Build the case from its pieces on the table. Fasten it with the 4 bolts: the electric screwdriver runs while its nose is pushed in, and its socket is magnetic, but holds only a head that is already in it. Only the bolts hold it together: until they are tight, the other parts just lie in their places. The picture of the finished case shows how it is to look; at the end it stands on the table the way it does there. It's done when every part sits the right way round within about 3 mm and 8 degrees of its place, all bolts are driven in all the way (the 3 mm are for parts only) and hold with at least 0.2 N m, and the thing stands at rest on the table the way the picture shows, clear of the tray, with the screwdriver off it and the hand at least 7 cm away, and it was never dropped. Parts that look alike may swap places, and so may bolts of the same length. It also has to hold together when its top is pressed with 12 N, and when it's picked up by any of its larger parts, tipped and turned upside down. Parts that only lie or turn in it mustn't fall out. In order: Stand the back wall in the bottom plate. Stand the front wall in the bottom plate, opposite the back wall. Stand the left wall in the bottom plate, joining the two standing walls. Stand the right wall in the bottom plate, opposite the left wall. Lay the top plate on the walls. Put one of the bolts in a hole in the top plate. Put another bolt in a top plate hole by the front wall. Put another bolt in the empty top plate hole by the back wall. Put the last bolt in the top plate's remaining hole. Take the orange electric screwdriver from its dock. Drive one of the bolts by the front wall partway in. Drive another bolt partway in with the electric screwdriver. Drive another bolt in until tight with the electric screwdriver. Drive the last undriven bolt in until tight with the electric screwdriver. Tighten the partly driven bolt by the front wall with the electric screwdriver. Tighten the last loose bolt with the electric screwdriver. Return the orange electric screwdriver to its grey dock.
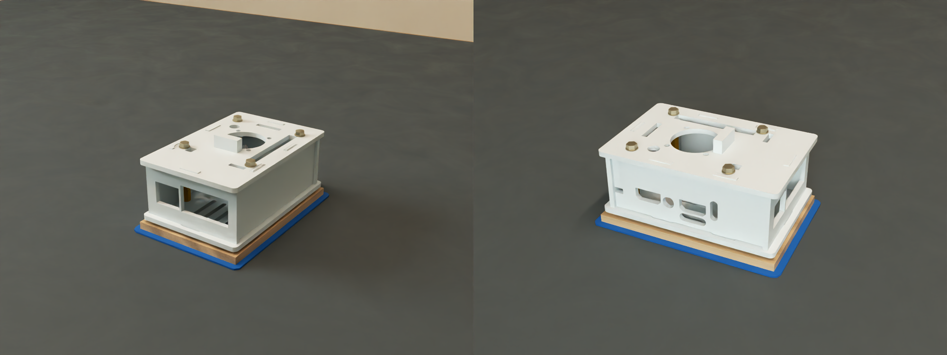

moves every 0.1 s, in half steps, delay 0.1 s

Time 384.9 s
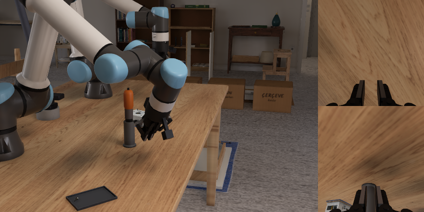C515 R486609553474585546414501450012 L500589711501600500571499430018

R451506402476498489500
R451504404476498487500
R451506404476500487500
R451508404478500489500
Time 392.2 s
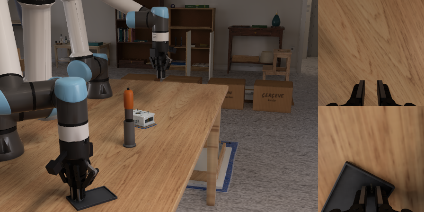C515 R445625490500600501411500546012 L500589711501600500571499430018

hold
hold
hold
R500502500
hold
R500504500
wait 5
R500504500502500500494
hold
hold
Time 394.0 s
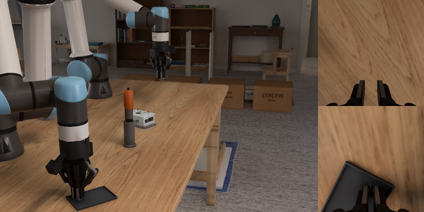C515 R445625490500600501411500546006 L500589711501600500571500430018

hold
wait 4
R502500498
R503500495
R507500495
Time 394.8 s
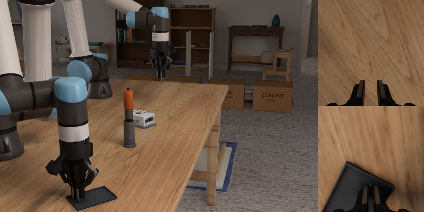C515 R446625490500600501411500546006 L500589711501600500571500430018

R505502495
R504504497500500500506
hold
hold
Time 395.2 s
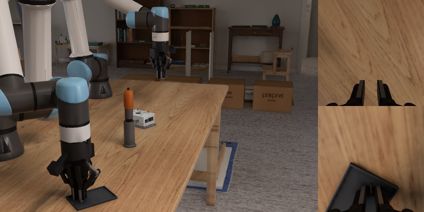C515 R447625489500600501411500546012 L500589711501600500571500430018

hold
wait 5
R500502502
R501500504
R501500506
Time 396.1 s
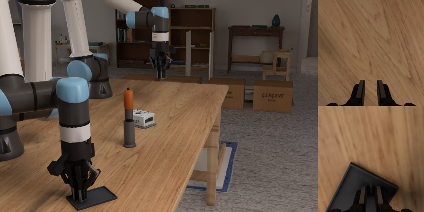C515 R447625489500600501411500546013 L500589711501600500571500430018

hold
R501500504
R500502502
hold
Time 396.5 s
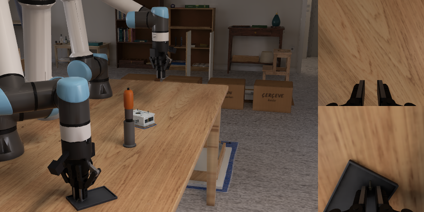C515 R447625490500600501411500546012 L500589711501600500571500430018

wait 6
R500502500500500500494
hold
hold
R500502500500500502497
hold
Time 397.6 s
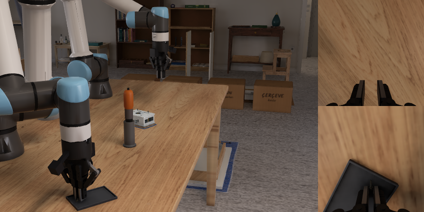C515 R447625490500600501411500546006 L500589711501600500571500430018

hold
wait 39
R500498500
R500492502
R503482508502498500500
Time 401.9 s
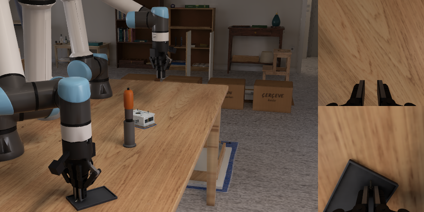C515 R447625490500600501411499546006 L500589711501600500571500430018

R510476515502496502500
R522474529507494503500
R533476546511490506500
R546482562515486508500
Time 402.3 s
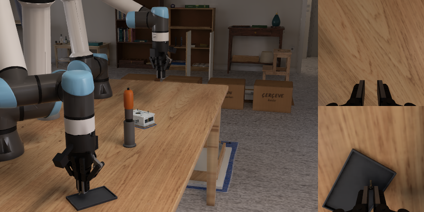C515 R450620495498600505409496542006 L500589711501600500571500430018

R556486577520484509500
R557490585522484509500
R557490585524482509500
R559490584523482507500
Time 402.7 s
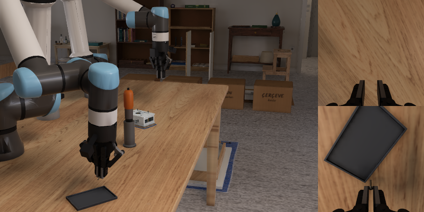C515 R461617512490598517406485530006 L500589711501600500571500430018

R561490582523484507500
R561492582525484506500
R561490584525484506500
R559488586525484504500
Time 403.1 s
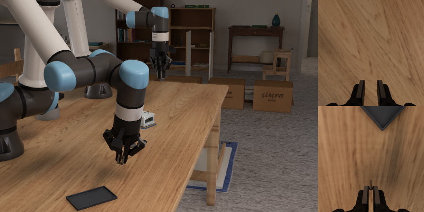C515 R474614530481593531404476514006 L500589711501600500571500430018

R559488586527484504500
R561488584527486504500
R561488582527486504500
R561488586527486502500
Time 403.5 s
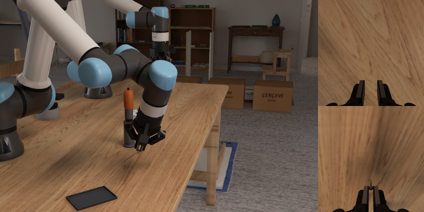C515 R487611549473585545404471498006 L500589711501600500571500430018

R561490586527486502500
R563490586527488502500
R563492586529488502500
R563490584528488500500
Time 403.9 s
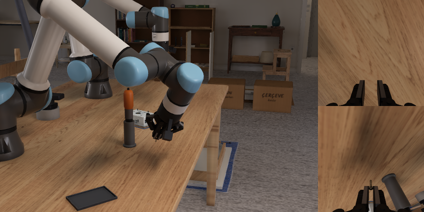C515 R499609565467577555406471484006 L500589711501600500571500430018

R563490586528488500500
R557490587528490500500
R545492584528490500500
R526492583526490498500
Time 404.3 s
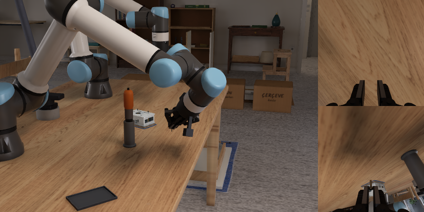C515 R513606586461564566408475469006 L500589711501600500571500430018

R504494582526492498500
R477492580524494500500
R455492579522494501500
R441492579520496497500
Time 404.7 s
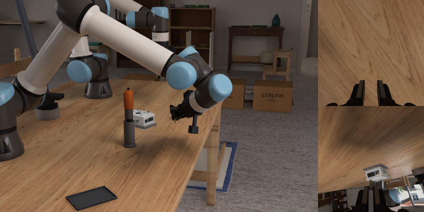C515 R511604604456551574411482459006 L500589711501600500571500430018

R437494578520496497500
R437492580520496499500
R435494582518496499500
R435492578518496497500
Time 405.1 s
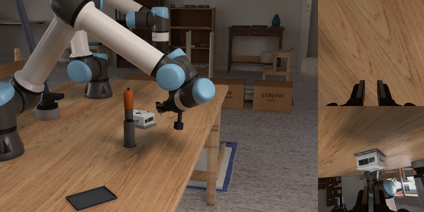C515 R499603619454542578412488455006 L500589711501600500571500430018

R436490576520496497500
R443494569518496499500
R450502560514496500500
R464516544510498499500
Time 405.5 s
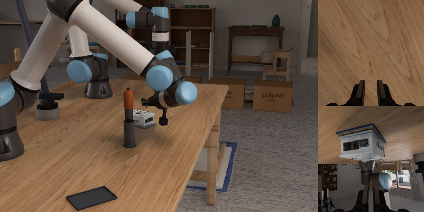C515 R484601637452531582413496450006 L500589711501600500571500430018

R478526528508500499500
R490532514
R496532503
R500526498
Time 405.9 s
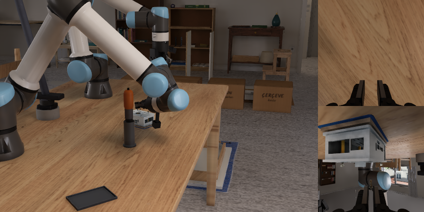C515 R480607643452528583414499450006 L500589711501600500571500430018

R500516498
R500506500
R500502500
hold
